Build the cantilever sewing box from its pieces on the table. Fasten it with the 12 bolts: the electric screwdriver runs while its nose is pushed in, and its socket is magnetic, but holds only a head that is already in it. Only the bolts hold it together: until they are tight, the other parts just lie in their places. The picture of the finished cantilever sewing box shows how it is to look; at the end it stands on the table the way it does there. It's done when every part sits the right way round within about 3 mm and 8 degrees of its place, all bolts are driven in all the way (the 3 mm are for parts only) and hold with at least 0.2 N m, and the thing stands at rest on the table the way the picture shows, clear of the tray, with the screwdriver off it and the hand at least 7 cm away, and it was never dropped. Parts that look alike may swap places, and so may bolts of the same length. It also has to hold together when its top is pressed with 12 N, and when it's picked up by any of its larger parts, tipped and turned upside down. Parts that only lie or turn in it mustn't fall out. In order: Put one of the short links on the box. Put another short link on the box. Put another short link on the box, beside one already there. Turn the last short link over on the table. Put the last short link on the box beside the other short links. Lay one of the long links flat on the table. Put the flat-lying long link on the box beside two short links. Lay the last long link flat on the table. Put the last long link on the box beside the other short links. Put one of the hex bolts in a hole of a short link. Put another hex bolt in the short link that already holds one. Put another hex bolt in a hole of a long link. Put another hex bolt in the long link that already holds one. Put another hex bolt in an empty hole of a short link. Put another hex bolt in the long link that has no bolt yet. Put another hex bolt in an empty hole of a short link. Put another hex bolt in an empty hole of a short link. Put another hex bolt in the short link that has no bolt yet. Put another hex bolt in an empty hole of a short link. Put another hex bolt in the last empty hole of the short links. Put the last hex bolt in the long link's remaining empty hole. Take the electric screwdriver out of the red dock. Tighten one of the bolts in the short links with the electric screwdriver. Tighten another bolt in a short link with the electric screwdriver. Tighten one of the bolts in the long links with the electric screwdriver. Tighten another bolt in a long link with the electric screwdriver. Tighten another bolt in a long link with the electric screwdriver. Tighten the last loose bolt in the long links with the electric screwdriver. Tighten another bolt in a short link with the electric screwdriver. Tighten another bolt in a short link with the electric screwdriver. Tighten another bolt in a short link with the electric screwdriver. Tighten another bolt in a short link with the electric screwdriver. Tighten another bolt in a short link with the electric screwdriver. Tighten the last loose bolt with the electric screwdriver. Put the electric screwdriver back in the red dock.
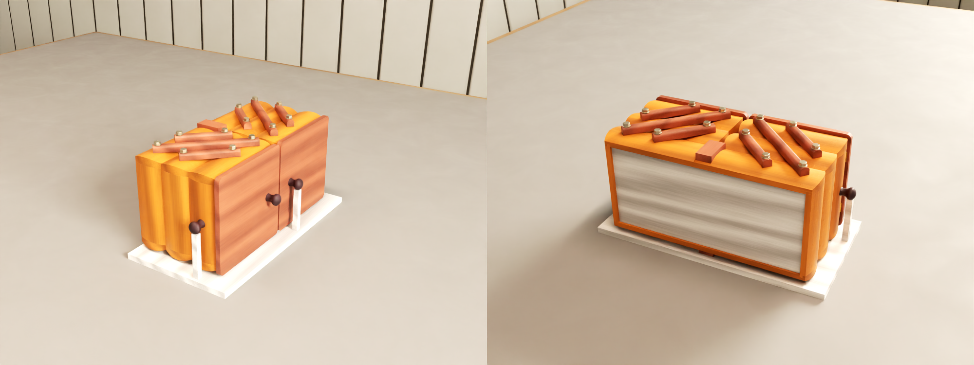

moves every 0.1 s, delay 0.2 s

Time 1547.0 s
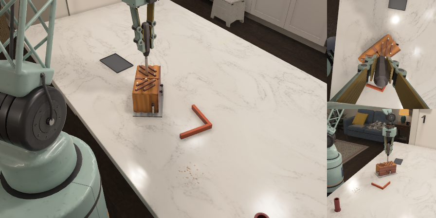C540 R482643514504600498574498567028e452466449

hold
hold
hold
hold
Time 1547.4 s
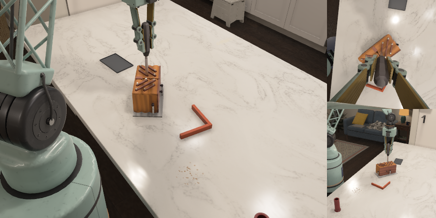C540 R482643514504600498574498567028e452466449

hold
hold
hold
hold
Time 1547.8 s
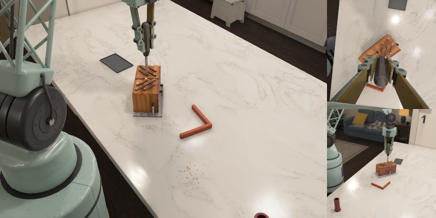C540 R482643514504600498574498567028e452466449

hold
hold
hold
hold
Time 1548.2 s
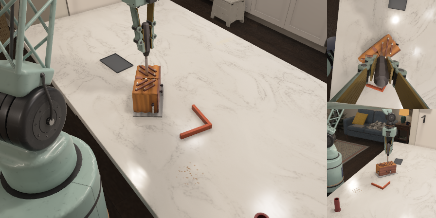C540 R482643514504600498574498567028e452466449

hold
hold
hold
hold
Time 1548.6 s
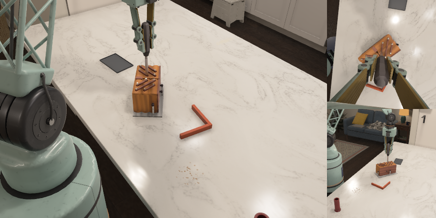C540 R482643514504600498574498567028e452466449

hold
hold
hold
hold
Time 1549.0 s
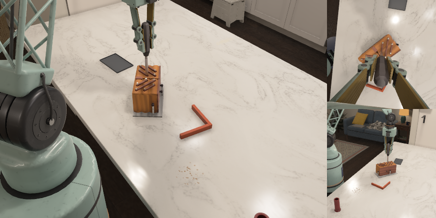C540 R482643514504600498574498567028e452466449

hold
hold
hold
hold
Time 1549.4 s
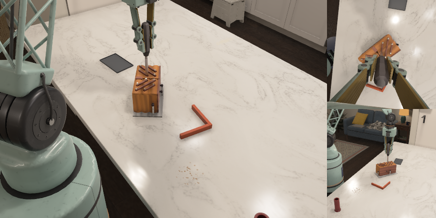C540 R482643514504600498574498567028e452466449

hold
R500502500
R500503499
R501503499
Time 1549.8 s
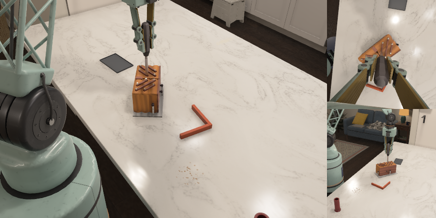C540 R482643514504600498574498567028e452466449

hold
hold
R500503499
R500503499
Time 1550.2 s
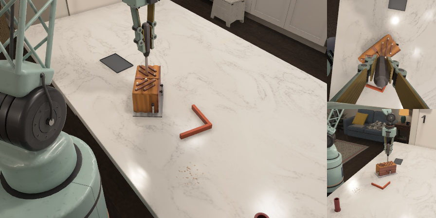C540 R482643514503600499574498567028e453466448

hold
R500503500
hold
R500503500
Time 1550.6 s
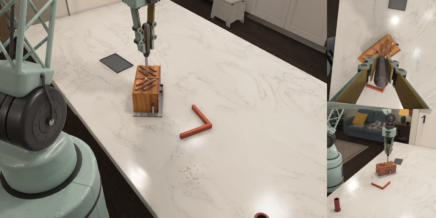C540 R482643513503600499574498567028e453466448

hold
hold
hold
hold
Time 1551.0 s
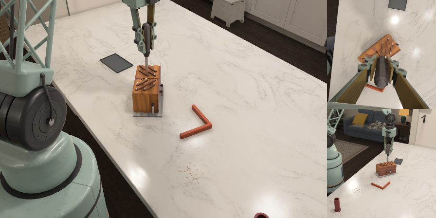C540 R482643514504600499574498567028e453466449

hold
hold
hold
hold
